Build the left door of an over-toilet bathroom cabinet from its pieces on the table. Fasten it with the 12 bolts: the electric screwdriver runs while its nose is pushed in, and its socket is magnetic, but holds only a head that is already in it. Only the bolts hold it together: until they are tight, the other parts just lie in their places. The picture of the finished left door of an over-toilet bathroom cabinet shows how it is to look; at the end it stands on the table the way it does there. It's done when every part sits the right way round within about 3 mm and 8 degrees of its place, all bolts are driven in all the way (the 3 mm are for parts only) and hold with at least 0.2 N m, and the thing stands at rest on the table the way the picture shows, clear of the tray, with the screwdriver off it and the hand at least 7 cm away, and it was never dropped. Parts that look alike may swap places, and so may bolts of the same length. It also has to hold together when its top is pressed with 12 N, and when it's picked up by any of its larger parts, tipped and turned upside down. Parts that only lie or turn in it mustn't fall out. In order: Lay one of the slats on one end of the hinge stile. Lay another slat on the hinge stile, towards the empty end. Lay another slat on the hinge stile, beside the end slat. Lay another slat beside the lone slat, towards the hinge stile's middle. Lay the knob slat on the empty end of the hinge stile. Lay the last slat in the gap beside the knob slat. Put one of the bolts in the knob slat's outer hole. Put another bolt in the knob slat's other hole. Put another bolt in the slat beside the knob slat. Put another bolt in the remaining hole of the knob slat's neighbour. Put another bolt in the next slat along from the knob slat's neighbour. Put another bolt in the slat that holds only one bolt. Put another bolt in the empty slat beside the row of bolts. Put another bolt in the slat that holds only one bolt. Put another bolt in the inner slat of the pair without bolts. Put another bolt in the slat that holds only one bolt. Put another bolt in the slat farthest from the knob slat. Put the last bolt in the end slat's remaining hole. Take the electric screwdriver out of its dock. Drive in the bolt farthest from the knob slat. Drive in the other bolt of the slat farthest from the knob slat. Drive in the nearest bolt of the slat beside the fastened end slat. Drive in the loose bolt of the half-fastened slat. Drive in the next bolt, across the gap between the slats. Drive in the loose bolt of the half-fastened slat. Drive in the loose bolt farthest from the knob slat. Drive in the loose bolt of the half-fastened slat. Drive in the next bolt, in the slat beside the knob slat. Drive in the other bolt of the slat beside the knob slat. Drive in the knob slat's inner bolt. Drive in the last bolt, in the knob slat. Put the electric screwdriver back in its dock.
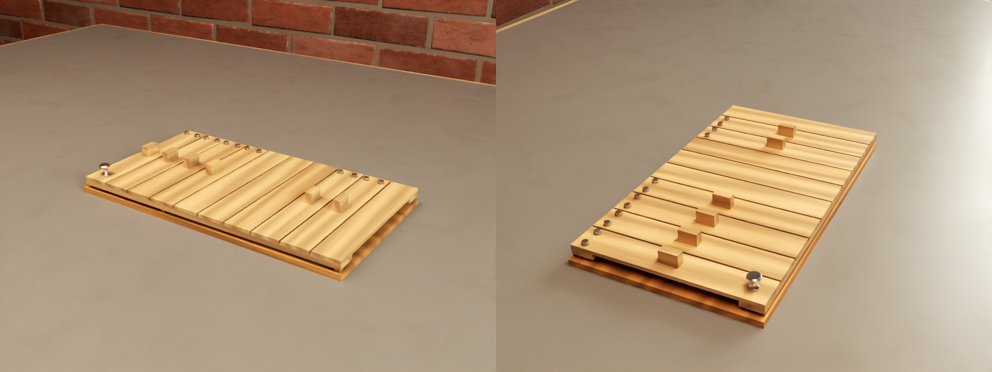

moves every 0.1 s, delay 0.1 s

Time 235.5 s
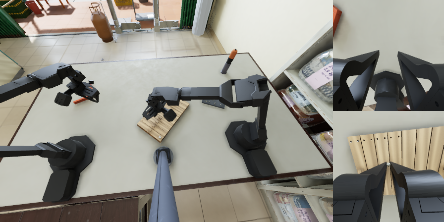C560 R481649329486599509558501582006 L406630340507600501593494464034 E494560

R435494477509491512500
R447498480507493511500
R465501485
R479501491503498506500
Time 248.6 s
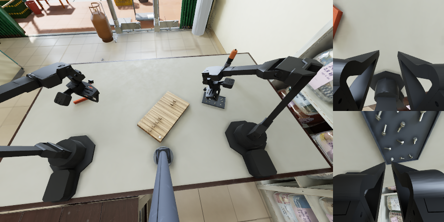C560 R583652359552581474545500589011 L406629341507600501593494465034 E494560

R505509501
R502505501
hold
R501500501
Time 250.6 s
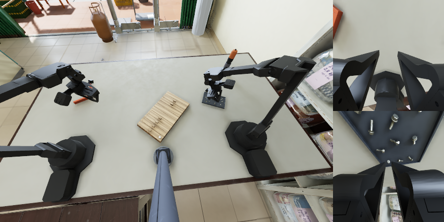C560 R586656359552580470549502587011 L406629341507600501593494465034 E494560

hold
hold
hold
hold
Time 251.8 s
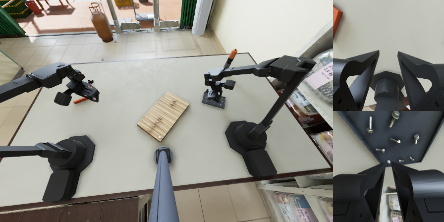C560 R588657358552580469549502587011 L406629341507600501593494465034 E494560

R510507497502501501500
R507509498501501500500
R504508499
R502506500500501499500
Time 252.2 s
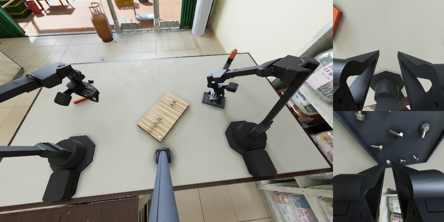C560 R591660357551581470549502587011 L406629341507600501593494465034 E494560

hold
R501501501
R501501501500501500489
hold
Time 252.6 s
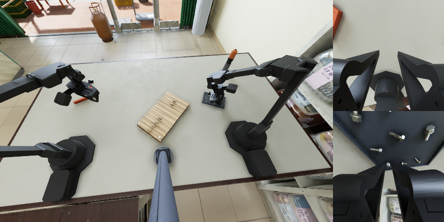C560 R591661356551580469549502587011 L406629341507600501593494465034 E494560

R500501500500501500500
R500501500
hold
hold
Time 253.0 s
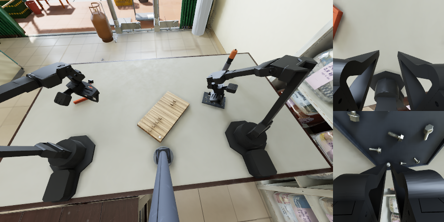C560 R592661356551580470549502587006 L406629341507600501593494465034 E494560

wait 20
R500500500
R500496502501501501500
R499491503502500501500
R499487503
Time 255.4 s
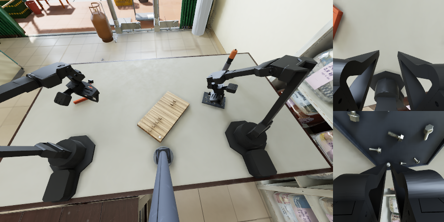C560 R592661356552580469549502587006 L406629341507600501593494465034 E494560

R499483504
R499479504
R497475504503499502500
R488470502504496504500
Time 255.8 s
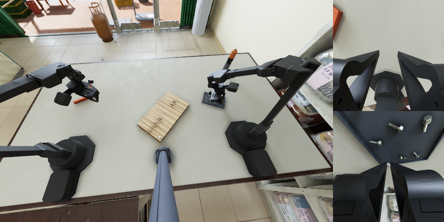C560 R592658356552580469549502587006 L406629341507600501593494465034 E494560

R476468500505491506500
R456472496507483509500
R438478493509476512500
R426485490509472515500
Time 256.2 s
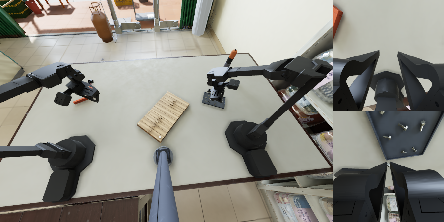C560 R586651355551583477541501591006 L406629341507600501593494465034 E494560

R421490488509472517500
R420494486507474518500
R420496485505476518500
R420496484504478518500
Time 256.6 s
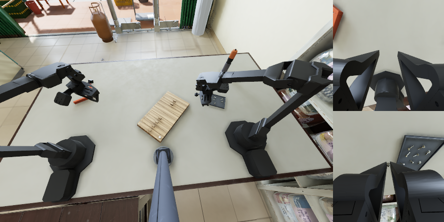C560 R563650350541591497512498599006 L406629341507600501593494465034 E494560

R421496484503481517500
R421495483502483518500
R420494483501484518500
R420493482500486518500
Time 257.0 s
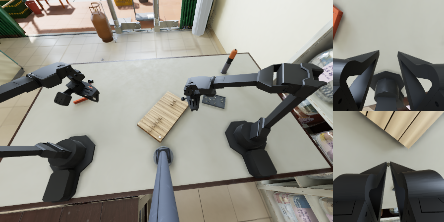C560 R539650345525597506492496600006 L406629341507600501593494465034 E494560

R419493482499487518500
R419492481498488519500
R419491482497490519500
R418491481497491519500
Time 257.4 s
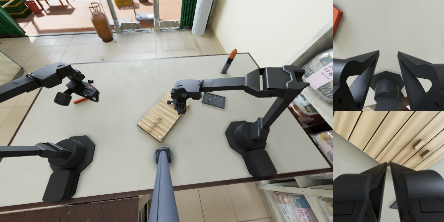C560 R516650339507600506480495598006 L406629341507600502593494465034 E494560

R418491481496492518500
R418491480496492518500
R418490479495493518500
R419489479494494518500
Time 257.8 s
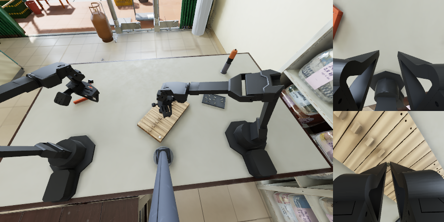C560 R492650334490599501473496596006 L406629341507600502593494465034 E494560

R422490479494495518500
R429493480494495517500
R440497481495496514500
R457500484497497511500
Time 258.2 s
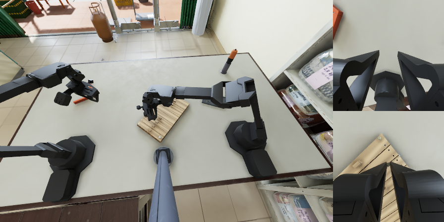C560 R470651328475597494468498595006 L406629341507600502593494465034 E494560

R473501488
R486501492500498505500
R493500494500498503500 L501494503
R495497497
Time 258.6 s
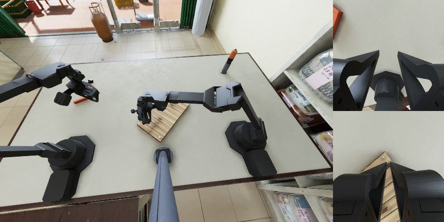C560 R463655325470595491467498594006 L406629341507600502593494465034 E494560

R497495497500499502500
hold
hold
hold
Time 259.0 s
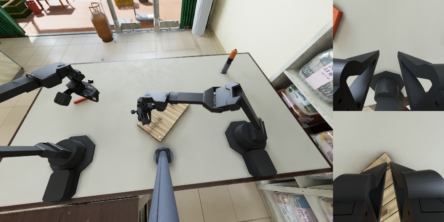C560 R463656324470595491467498594006 L406629341507600502593494465034 E494560

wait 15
R496492499
R496493500
R496495501
R496495501
R496494502501500503500
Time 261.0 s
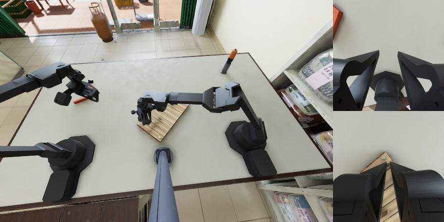C560 R463656324471595491466499594006 L406629341507600502593494465034 E494560

R496494501
R497494501
R498494500500500502500
R498494500
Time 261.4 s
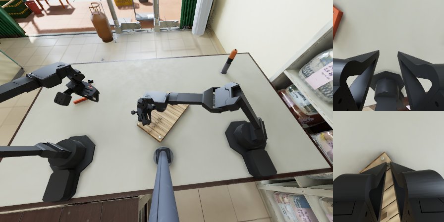C560 R463657324470595491466498594006 L406629341507600502593494465034 E494560

R498495500
hold
R498495500
R497492501500500504500
R497486502499500509500
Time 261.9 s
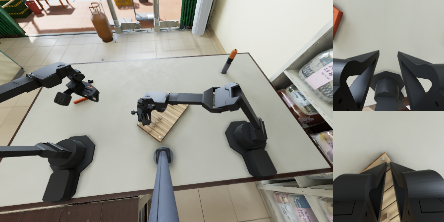C560 R462657324470595491467498594006 L406629341507600502593494465034 E494560

R496480503497500515500
R497479503496500518500
R497480504495500520500
R496480504495501521500
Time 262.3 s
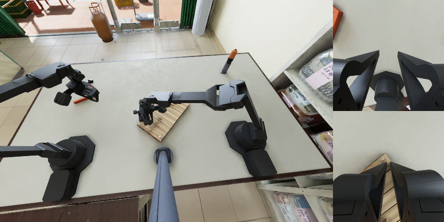C560 R462658324460591488466498594006 L406629341507600502593494465034 E494560

R496480504495501520500
R496480504496502518500
R496479504497502515500
hold
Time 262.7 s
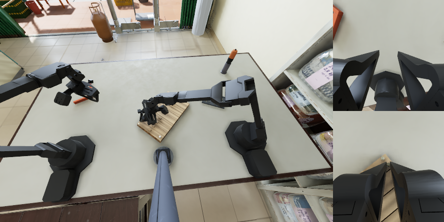C560 R463658324445582482466497594006 L406629341507600502593494465034 E494560

R496480505
hold
hold
hold
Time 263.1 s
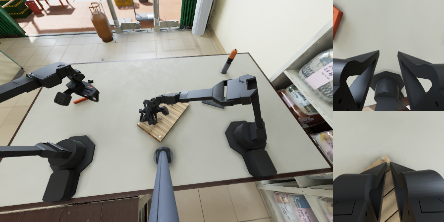C560 R463658324442579481467498594006 L406629341507600502593494465034 E494560

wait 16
R496480505501501505515
R496480505501501504512
hold
hold
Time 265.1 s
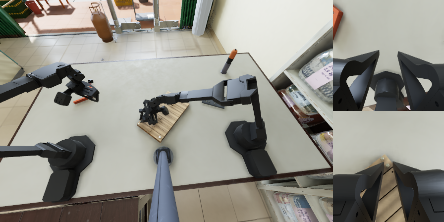C560 R463658324442579482467498594017 L406629341507600502593494465034 E494560

R495478504501501504500
R493472505501501505500
R491467505501501506500
R491463505
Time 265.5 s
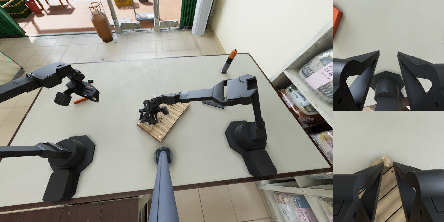C560 R463658324442579482467498594018 L406629341507600502593494465034 E494560

R491459505
R492455505
R498455507502502504493
R512461512503503500500
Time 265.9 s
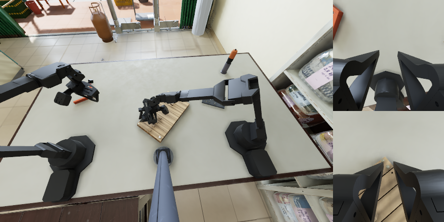C560 R462655324442579481467498594018 L406629341507600502593494465034 E494560

R527469520506504494500
R545477529508505489500
R556482536510507485500
R562483540510508483500
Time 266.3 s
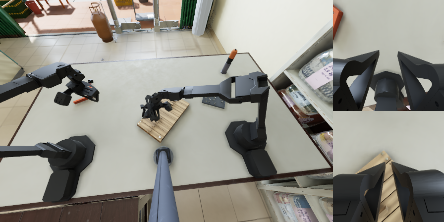C560 R469651328448584486470497595011 L406629341507600502593494465034 E494560

R564483541510509482500
R565484540509509481500
R566485539508510480500
R566486538507510480500
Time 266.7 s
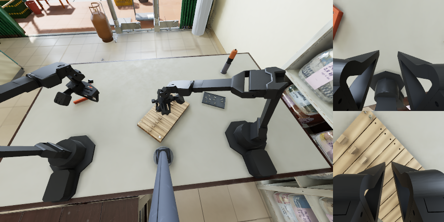C560 R489651339467595497477495597011 L406629341507600502593494465034 E494560

R567486537507511479500
R566486537506512479500
R567488537504513479500
R567493536502514478500
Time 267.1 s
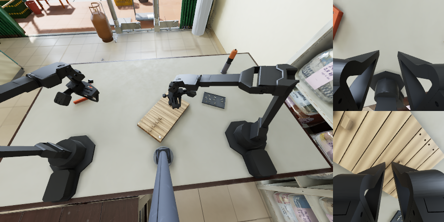C560 R510651350493600505486494599011 L406629341507600502593494465034 E494560

R568495536501515477500
R567493537500516477500
R566493536498517478500
R566494536497518478500
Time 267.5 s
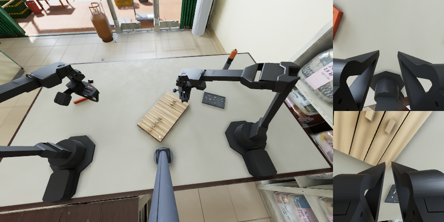C560 R532651360519598505500495600011 L406629341507600502593494465034 E494560

R565493536496519478500
R564494536495519479500
R560497533494519481500
R552502529494517484500
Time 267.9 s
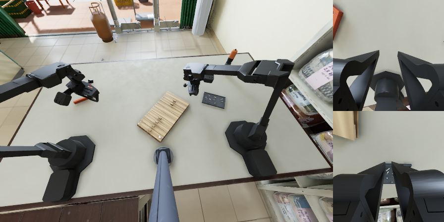C560 R553651370543590493518499598011 L406629341507600502593494465034 E494560

R541506523495514488500
R527509516497509492500
R514509509
R505506506
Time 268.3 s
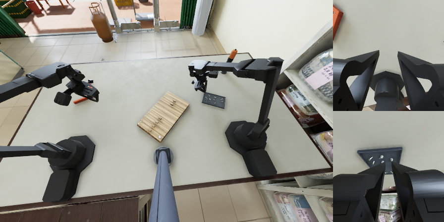C560 R568654377555581478533502594011 L406629341507600502593494465034 E494560

R501503505
R501500504502501501500
hold
hold
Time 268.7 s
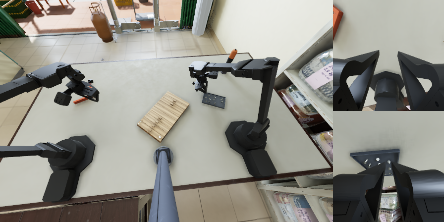C560 R569656378556580478534502594011 L406629341507600502593494465034 E494560

R501497502
hold
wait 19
R503496501
R509495499502498502500
